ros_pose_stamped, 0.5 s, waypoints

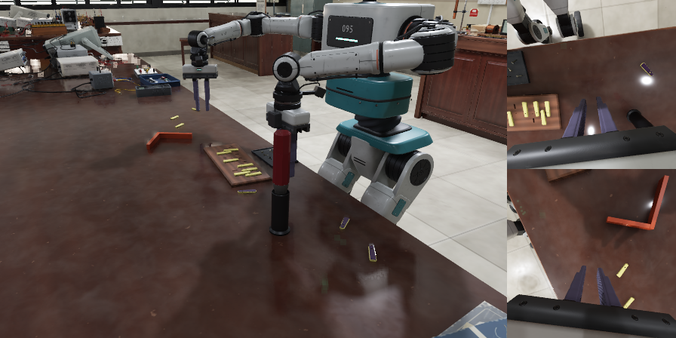R 468 -444 82, -1 1 -100, 86 -51 -1, 27. L 510 224 80, -1 0 -100, 3 100 0, 24. Base. Camera 1022 988 489, -44 -80 -40, -88 48 0
right_pose: {position: {x: 0.4678, y: -0.4444, z: 0.0821}, orientation: {x: -0.870, y: -0.493, z: 0.003, w: 0.006}}
right_gripper: {position: 0.0266}
left_pose: {position: {x: 0.5099, y: 0.2242, z: 0.0800}, orientation: {x: -0.013, y: -1.000, z: 0.000, w: 0.007}}
left_gripper: {position: 0.0244}
base: {forward: 0.0000, left: 0.0000, turn_left: 0.000}

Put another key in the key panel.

right_pose: {position: {x: 0.5491, y: -0.4983, z: 0.0504}, orientation: {x: -0.951, y: -0.310, z: -0.001, w: 0.003}}
left_pose: {position: {x: 0.5952, y: 0.1575, z: 0.0493}, orientation: {x: -0.198, y: -0.980, z: -0.001, w: 0.000}}
left_gripper: {position: 0.0258}
